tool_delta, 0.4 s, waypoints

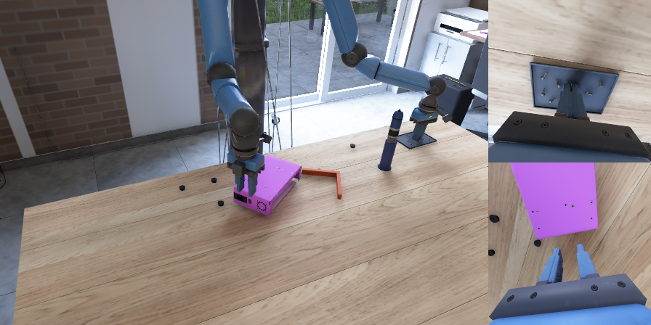R 10 678 856, 3 100 3, 85 -1 -53, 30. L 708 771 1315, -2 100 5, -93 0 -37, 2. Base. Camera 1547, 0 56 83, 100 0 0

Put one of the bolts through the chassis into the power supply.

R506505498498500494500 L505511483500500500498 B500500500
